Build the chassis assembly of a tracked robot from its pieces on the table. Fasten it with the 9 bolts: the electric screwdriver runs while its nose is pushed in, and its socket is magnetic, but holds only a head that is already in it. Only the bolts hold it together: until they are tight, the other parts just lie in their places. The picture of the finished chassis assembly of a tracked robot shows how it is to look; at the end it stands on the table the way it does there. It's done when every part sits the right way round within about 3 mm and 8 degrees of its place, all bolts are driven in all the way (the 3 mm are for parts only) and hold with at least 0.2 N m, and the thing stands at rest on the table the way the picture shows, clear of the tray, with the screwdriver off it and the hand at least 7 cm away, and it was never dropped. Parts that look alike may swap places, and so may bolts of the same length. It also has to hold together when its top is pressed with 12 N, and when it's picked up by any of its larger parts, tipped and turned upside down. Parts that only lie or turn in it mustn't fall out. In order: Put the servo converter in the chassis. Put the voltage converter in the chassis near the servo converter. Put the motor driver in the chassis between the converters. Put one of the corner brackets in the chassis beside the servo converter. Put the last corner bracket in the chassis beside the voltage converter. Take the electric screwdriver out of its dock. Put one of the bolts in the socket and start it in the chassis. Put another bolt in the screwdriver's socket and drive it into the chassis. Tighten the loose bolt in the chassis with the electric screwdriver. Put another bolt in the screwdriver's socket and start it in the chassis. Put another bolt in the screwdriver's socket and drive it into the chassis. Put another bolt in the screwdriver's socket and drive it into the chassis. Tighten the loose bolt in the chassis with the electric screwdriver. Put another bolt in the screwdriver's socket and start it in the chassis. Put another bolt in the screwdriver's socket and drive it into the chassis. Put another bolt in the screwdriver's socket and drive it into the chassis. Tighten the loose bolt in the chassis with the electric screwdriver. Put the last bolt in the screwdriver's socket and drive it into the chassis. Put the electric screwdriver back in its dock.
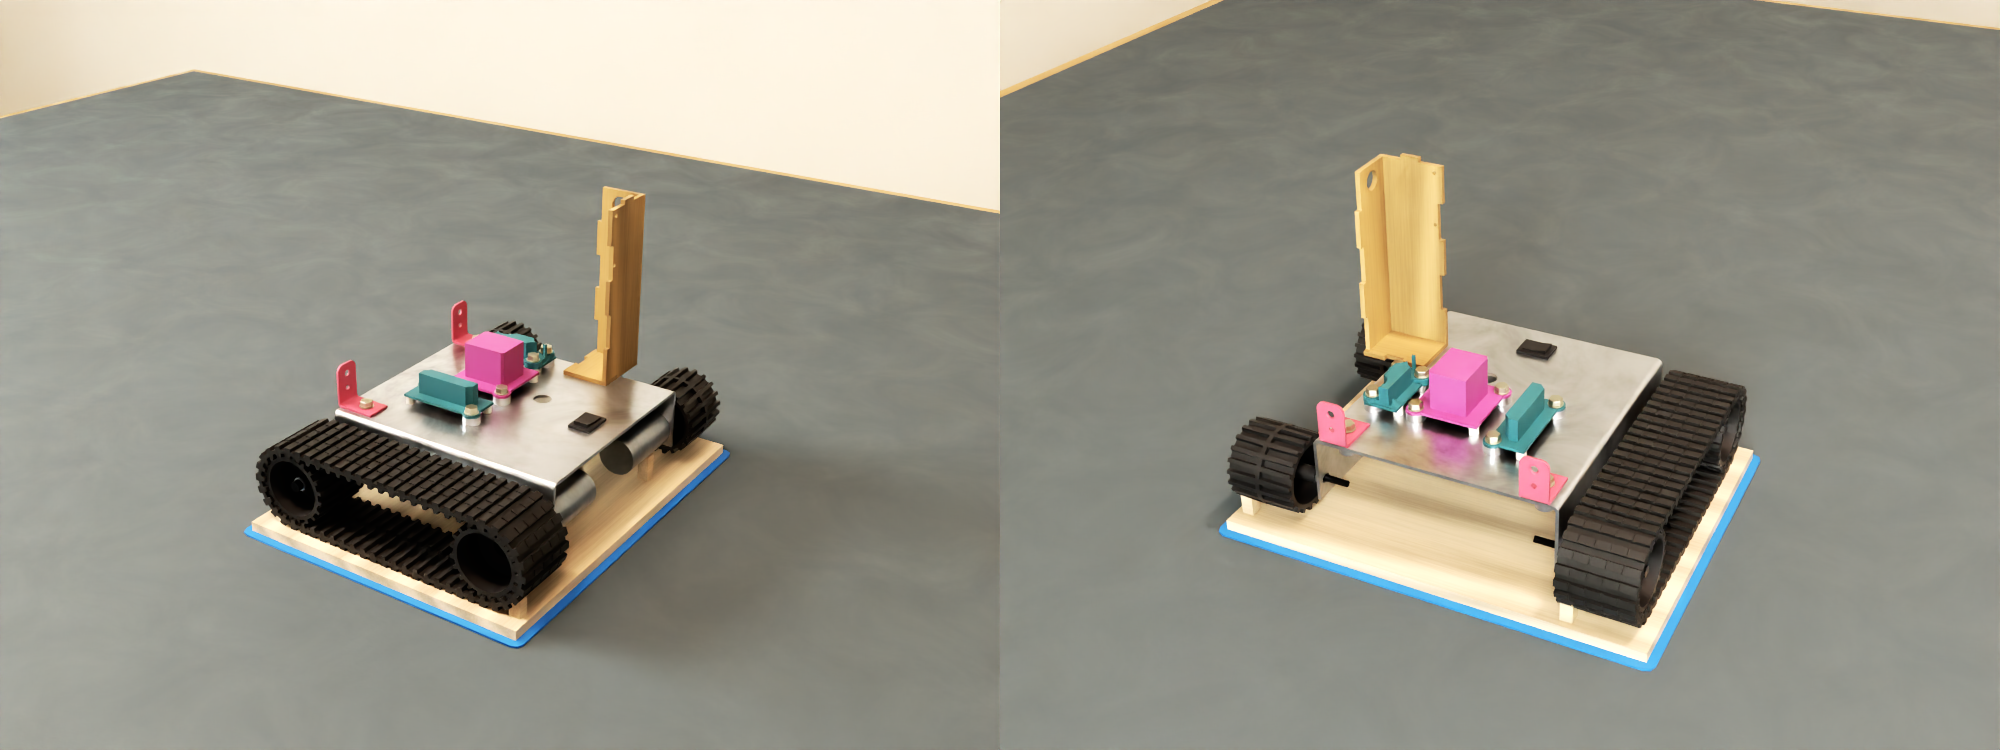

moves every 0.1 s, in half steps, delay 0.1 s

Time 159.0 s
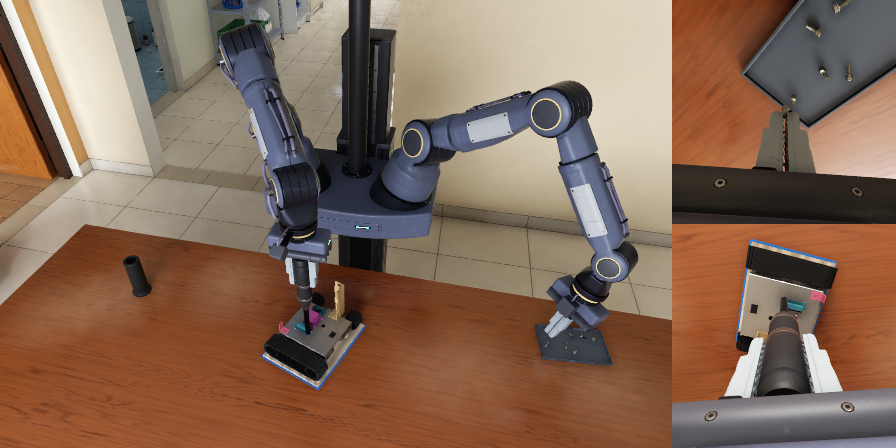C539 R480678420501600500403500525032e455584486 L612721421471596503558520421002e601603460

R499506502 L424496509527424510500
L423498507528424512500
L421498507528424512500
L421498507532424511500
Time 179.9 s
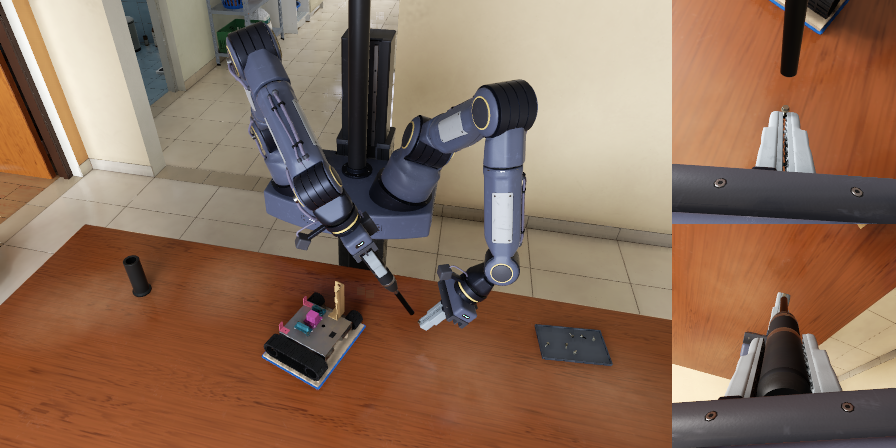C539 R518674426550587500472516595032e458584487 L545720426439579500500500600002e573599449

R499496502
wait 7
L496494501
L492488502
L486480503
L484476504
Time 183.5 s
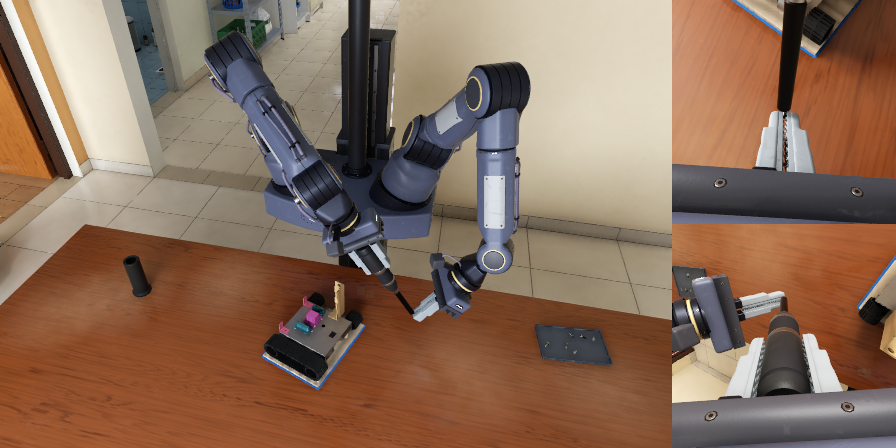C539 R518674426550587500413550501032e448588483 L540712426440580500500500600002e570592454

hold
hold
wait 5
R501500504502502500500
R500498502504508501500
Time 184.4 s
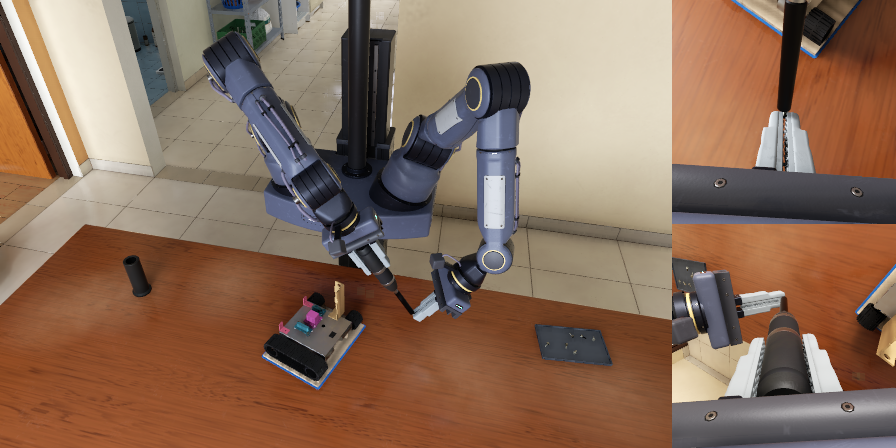C539 R518674426550587500413550499032e447588483 L540712426440580500500500600002e570592454

R499496502508516500500 L499496502
R499496502516530500500
R500498502522542499500 L500498502
R500498502527548500500
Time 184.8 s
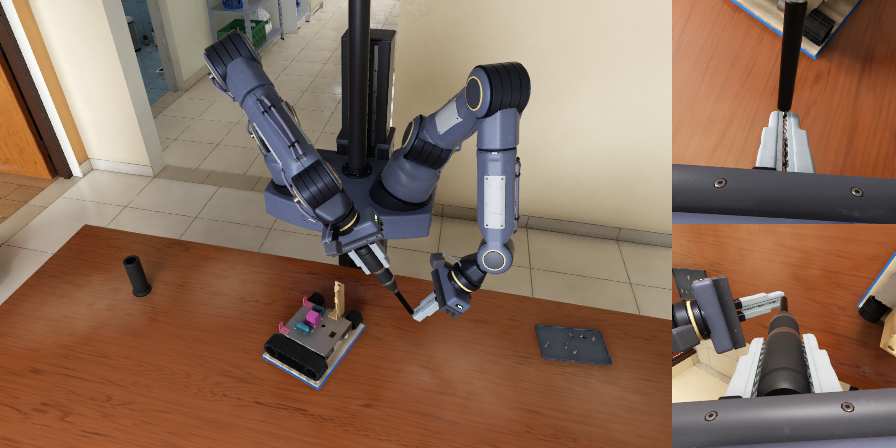C539 R518674426550587500414549517032e449587484 L540712426439579500500501600002e570592454

R500498502527548500500
R499496502529548499500
R499496502529548499500
R500498502527548500500 L499498502
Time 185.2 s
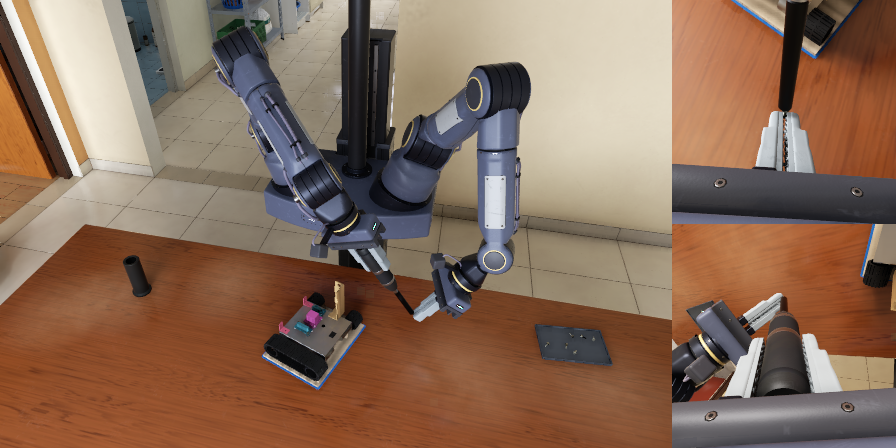C539 R518674426550587500427542553032e453586485 L540712426439579500500500600002e570592454

R498498500527550500500
R498496500527548500500
R498496500524544498500
R500496502522542499500
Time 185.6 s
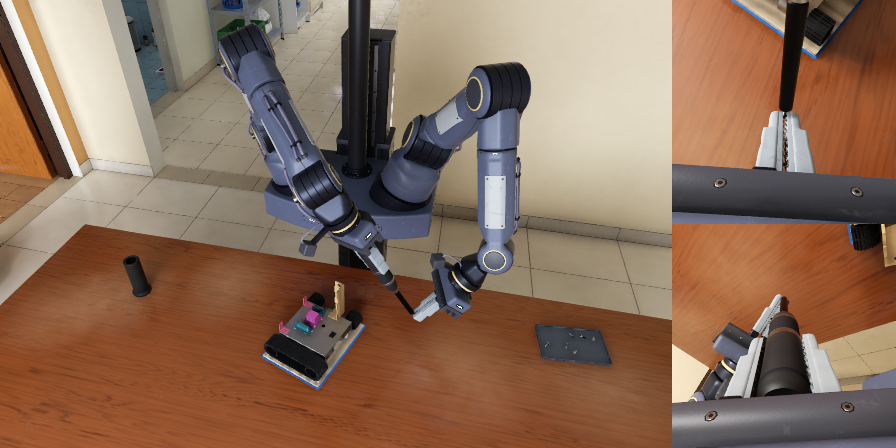C539 R518674426550587500451528582032e456585486 L540712426439579500500500600002e570592454

R499498502518534500500 L499498502
R499498502515526500500
R499498502508516500500
R499498502504508499500
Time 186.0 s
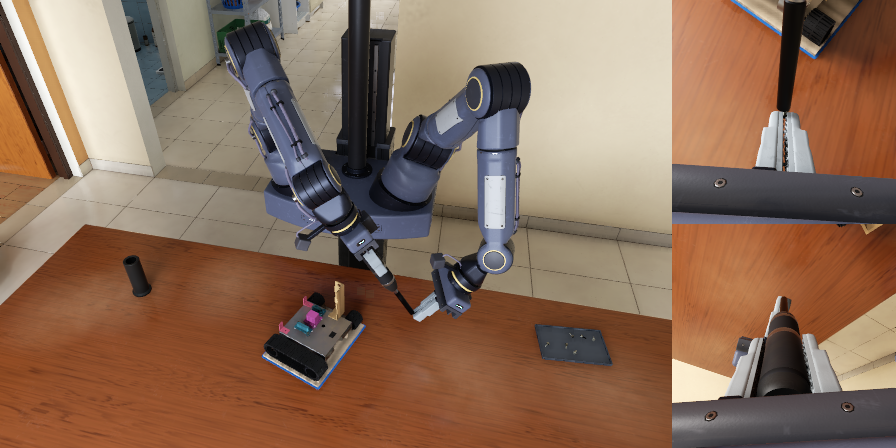C539 R518674426550587500471517594032e458584487 L540712426439579500500500600002e570592454

hold
hold
L499496502
hold
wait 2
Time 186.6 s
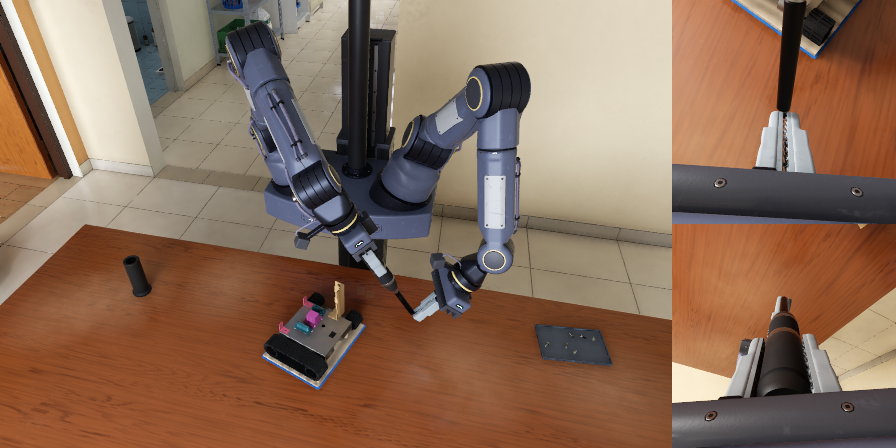C539 R518674426550586500473516595032e458584487 L540712426439580500500500600002e570592454

hold
hold
hold
L499498502
L499500502
L500502502
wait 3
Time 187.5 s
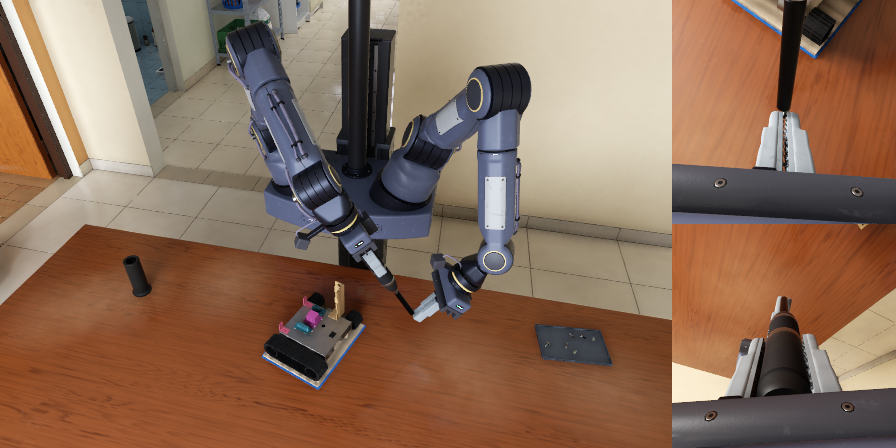C539 R518674426550586500473516595032e458584487 L540712426439579500500500600002e570593454

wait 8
L500500500
L500498500
L500496500
L498494500
hold
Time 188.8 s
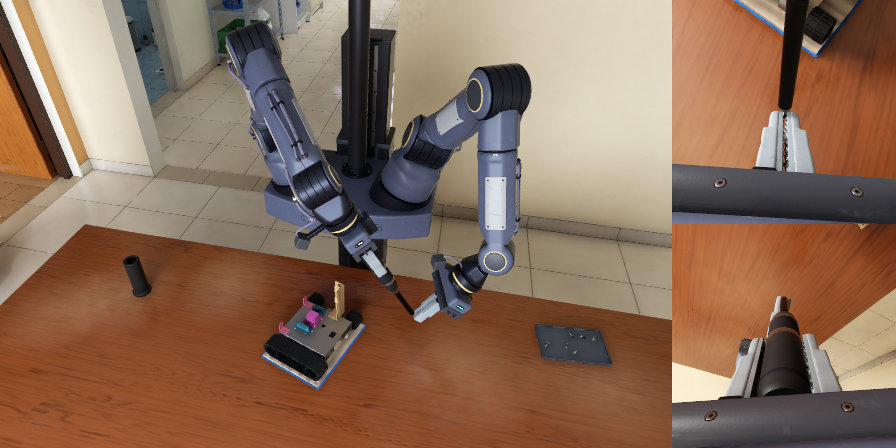C539 R518674426550586500473516595032e458584487 L541712426439579500500500600002e570593454

R499496502496494501500 L497496503
R499496502492484500500
R499496502484472500500 L499496502
R497498503477462500500 L499496502
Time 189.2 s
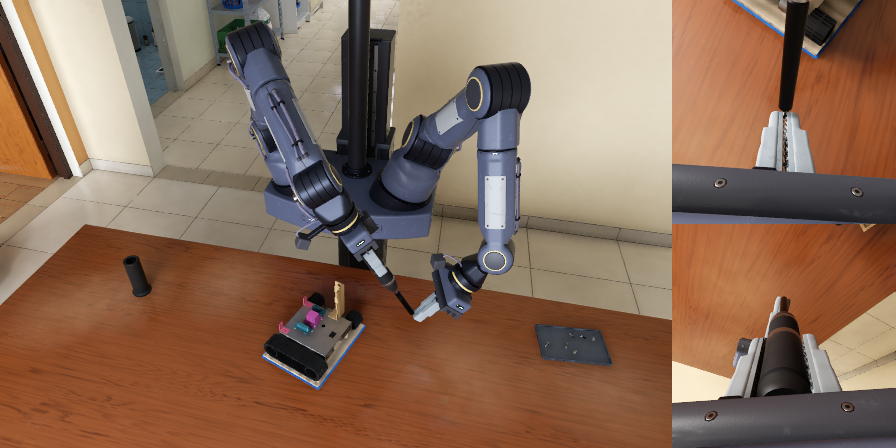C539 R518674426550587500465520592032e457584486 L540712426439579500500500600002e570592454

R497498503471454499500 L497498503
R497498503469448500500 L497498503
R499498502467446500500
R500498502467446500500 L498496500
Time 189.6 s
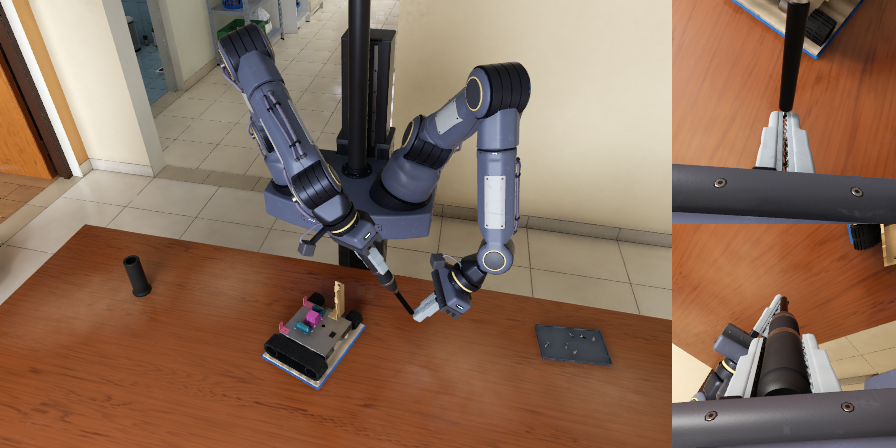C539 R518674426550587500438536569032e453585485 L540712426439579500500500600002e570592454

R499498502467446500500
R499498502469446500500 L499496502
R499498502471448499500
R499498502471452501500 L499496502
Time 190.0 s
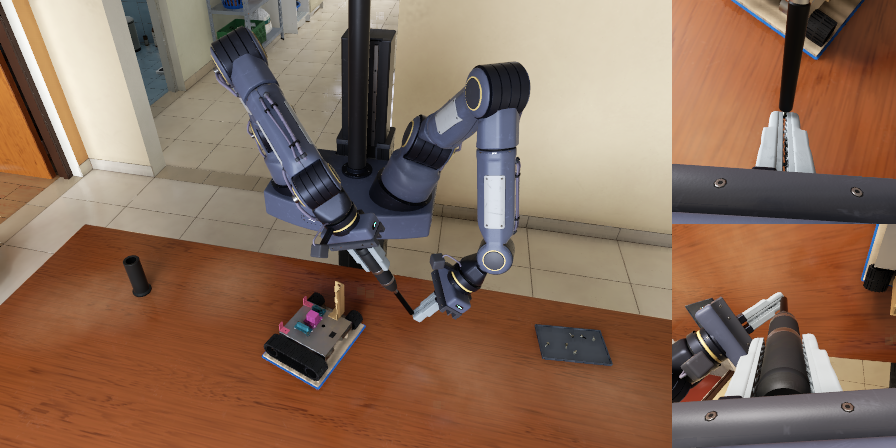C539 R518674426550587500418548531032e450587484 L540711426439579500500500600002e570592454

R499496502475460500500
R499498502482470500500 L499496502
R499498502490482500500
hold
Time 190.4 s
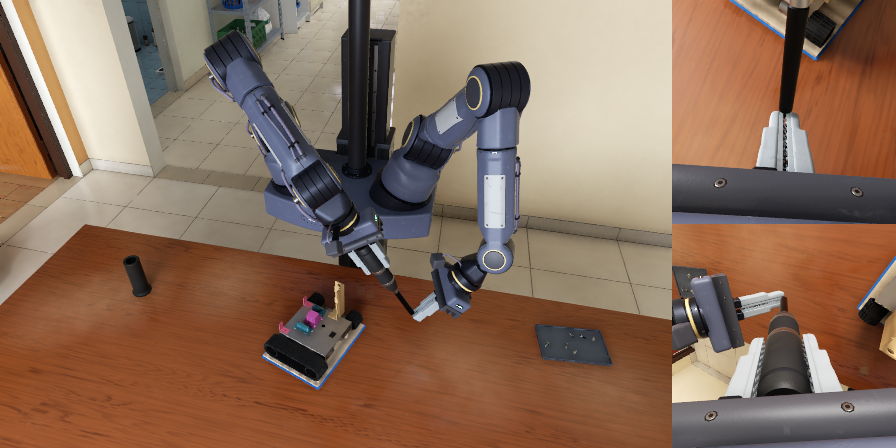C539 R518674426550587500413550501032e448588483 L540711425439579500500501600001e570592454

hold
hold
hold
hold
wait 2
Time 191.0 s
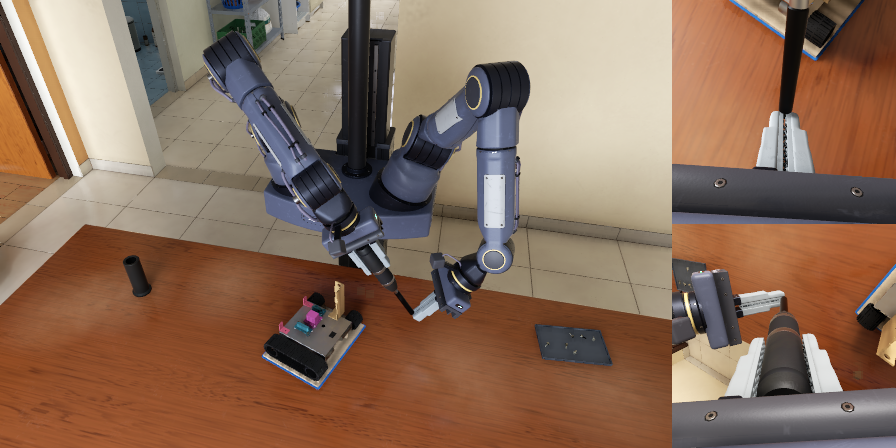C539 R518674426550587500413550499032e447588483 L540711425439579500500500600001e570592454

hold
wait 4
L499498502500500500514
L499500502500500500508
hold
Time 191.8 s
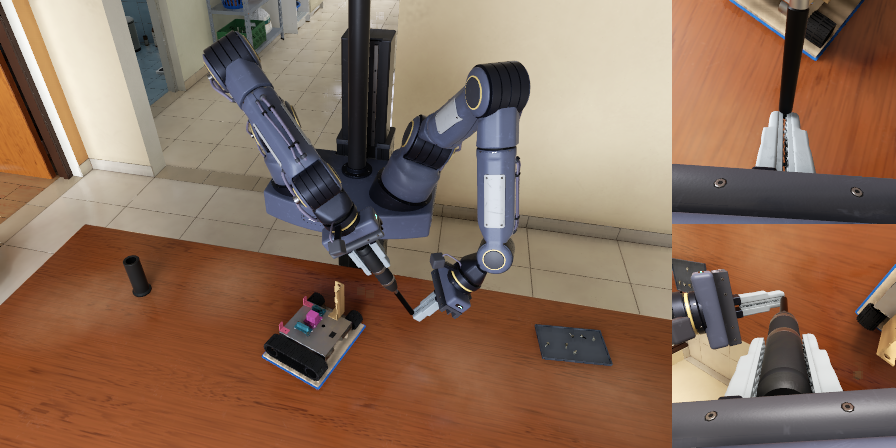C539 R518674426550587500413550499032e448588483 L540711426439579500500500600002e570592454

hold
hold
hold
hold
R495490503 L500494502
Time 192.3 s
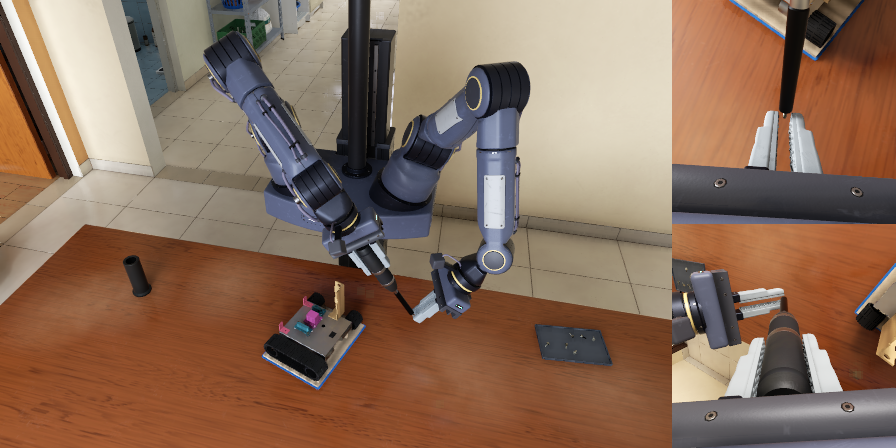C539 R518674426549587500413549499032e448588483 L540711426439579500500500600009e570592454

R490482502 L505490503
R488474501 L509488502498502499500
R488470501 L513488501
R494462501500500502500 L523492500493510496500
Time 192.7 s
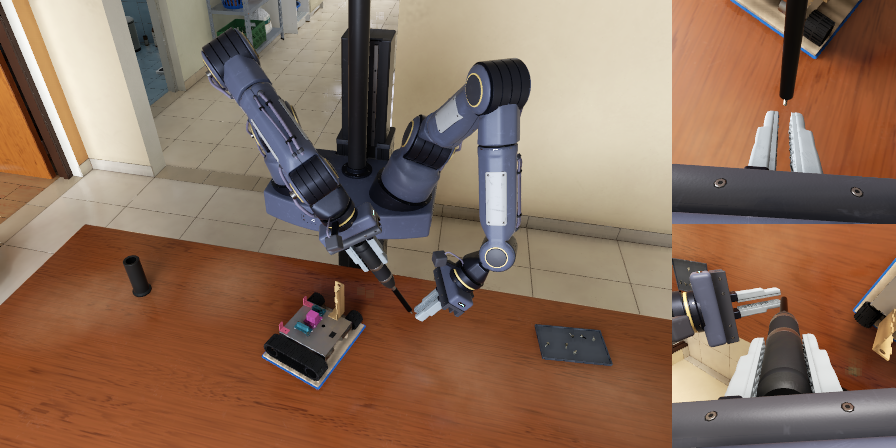C539 R516670426550587500413550499032e447586485 L542709425440580500501501600009e570591455

R503448503499500504500 L539500499484522492500
R505432505498500509500 L559508496474536488500
R500420508500500515500 L581512492467550484500
R484422510500500516500 L595516493464560480500
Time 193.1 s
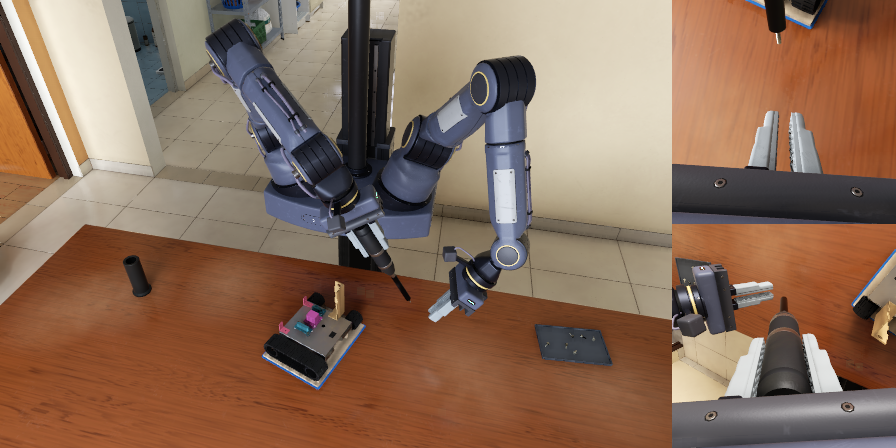C539 R516657426544590500410544499032e450582490 L553711424446584500525516595009e574591456

R467438516500500516500 L603516493462566479500
R444458522500500516500 L603518493463568476500e524512496
R427474529500500516500 L603518491465568476500
R415486532500500518500 L603518491469572477500
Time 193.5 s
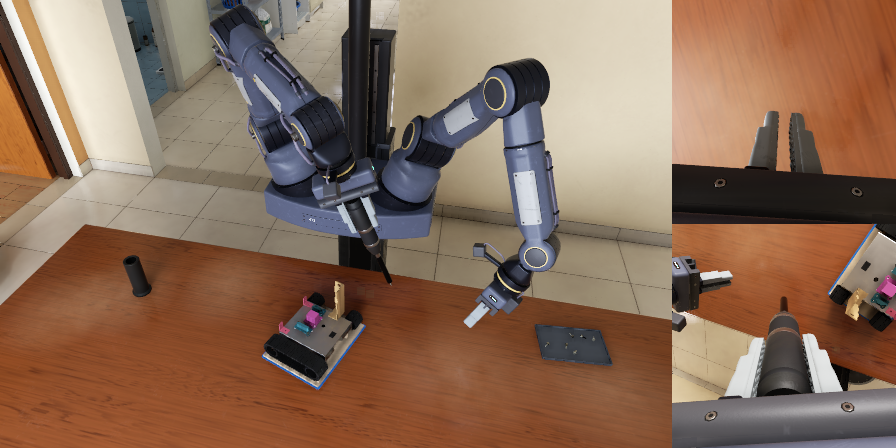C539 R506648430532595500405532499032e448578497 L575715422460592500569531566009e580593456

R415492532500500518500 L603516491474572478500
R419492531500500516500 L603516491476572477500
R417494531500500516500 L603516491478574477500
R429506528500500518500 L601516491480574478500
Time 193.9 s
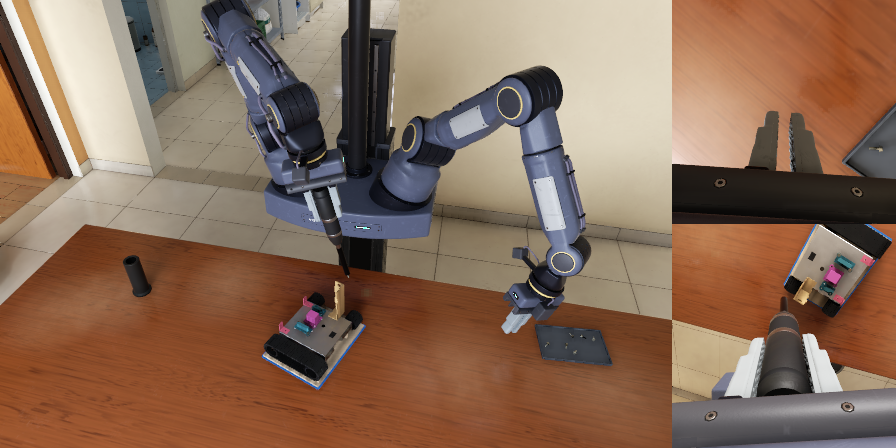C539 R489647436520598500402520500032e443574505 L597719420474597501596525516009e587597456

R446524524500500518500 L603518491484574477500
R468548518500500518500 L607518492486576477500
R491568513500500516500 L603518491490576476500
R506574507500500515500 L591516492493568479500
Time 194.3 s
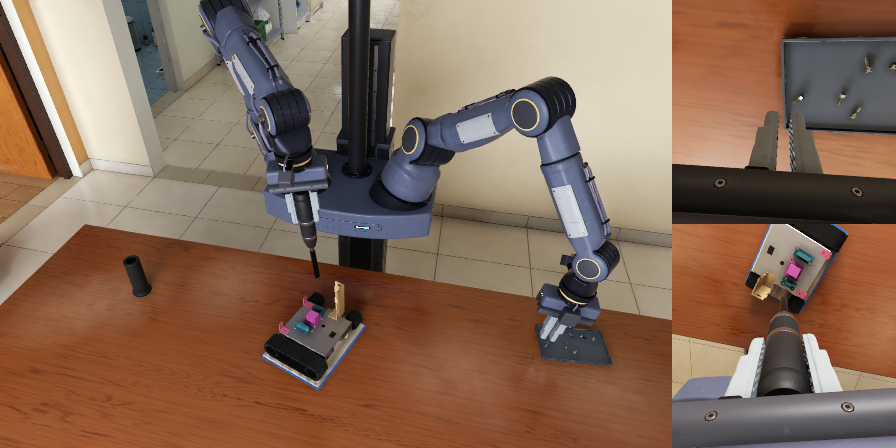C539 R482656440507600500400507500032e444574506 L618723418490600501592509462009e594603455

R511568503501500512500 L576512491496558483500
R509556504500500508500 L557512496497542488500
R505546503 L532514498498524492500
R499538502 L515516502499512496500
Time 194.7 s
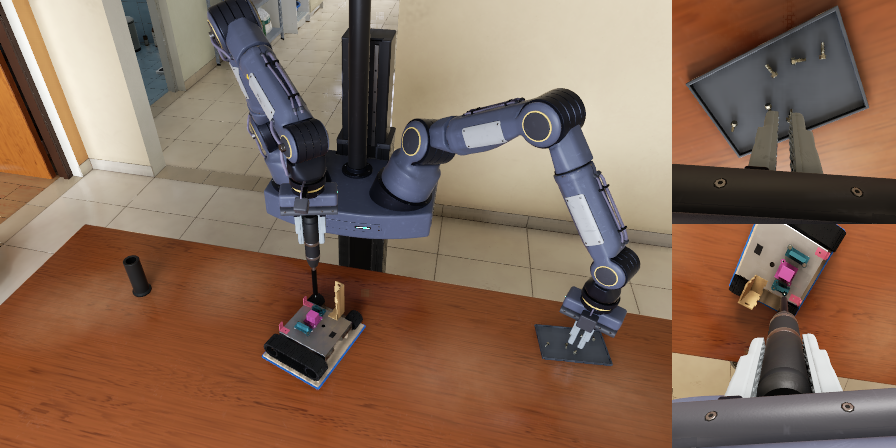C539 R484669440500600500400500500032e448576501 L631726416499600500576501434009e599608455

R499528502500500500500 L502514501500504498500
R499514502 L500510502
hold
R499498502
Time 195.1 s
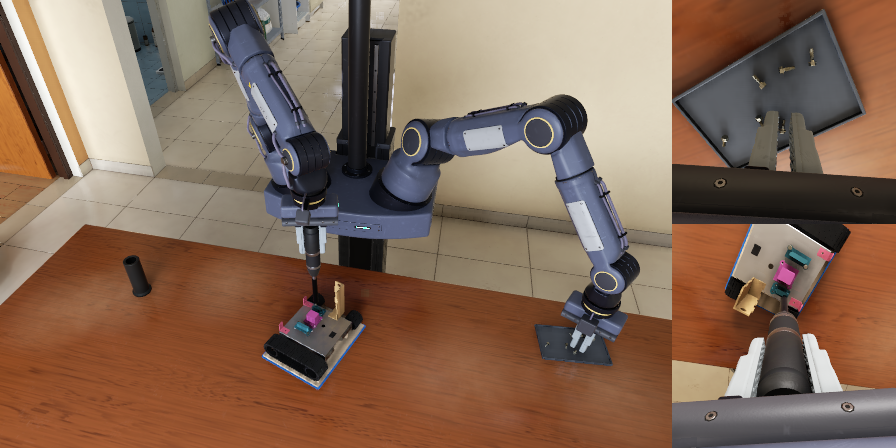C539 R484674440500600500400500500032e449577499 L632729416500600500574501433009e599610454

hold
hold
hold
hold
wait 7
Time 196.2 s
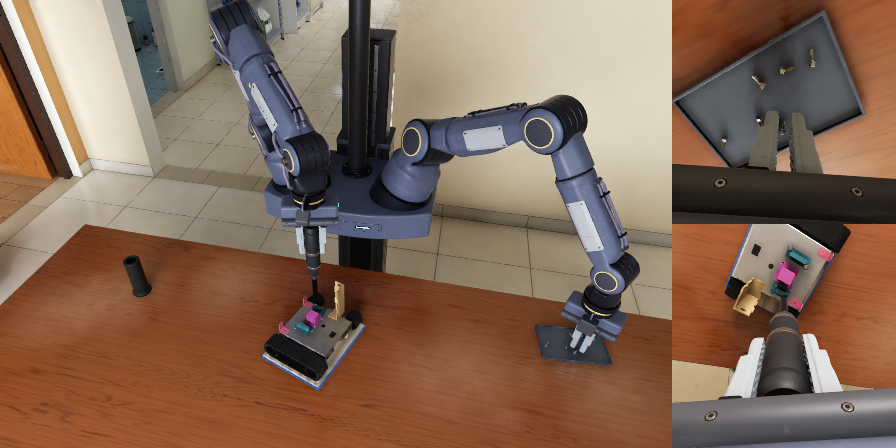C539 R484674440500600500400500500032e449577499 L632728416500600500574501433009e599609454

hold
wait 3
R497498505 L499504502
R497500505 L499508502
L499510502
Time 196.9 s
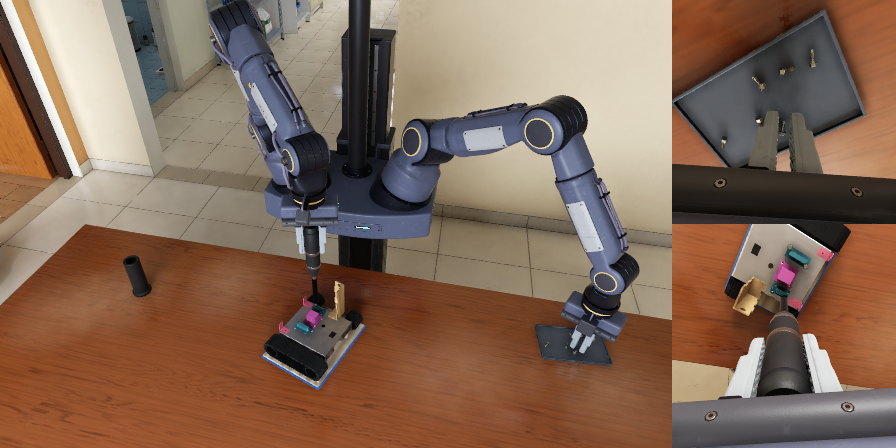C539 R484674440500600500400500500032e449577499 L631730416500600501574501433009e600610454

R499500502 L498506500
R499500502 L498504500
R499500502 L499502502
R499502502 L499502502
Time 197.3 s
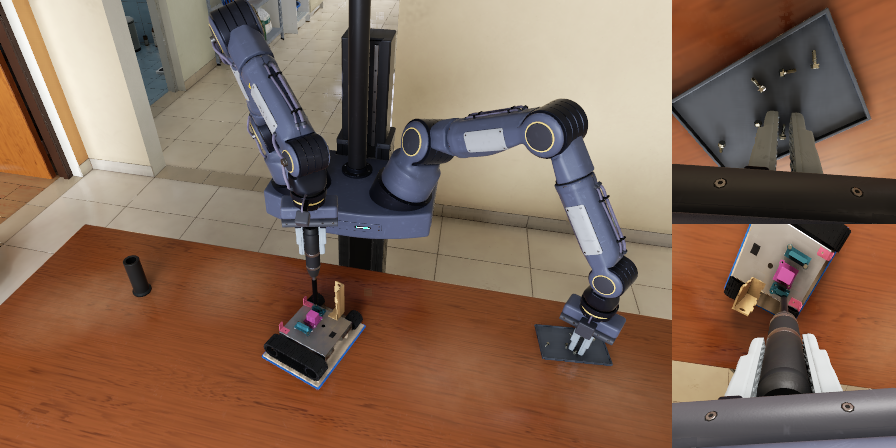C539 R484675440500600500400500500032e449577498 L631731416500600500574501433009e600611453

R499504504
hold
hold
hold
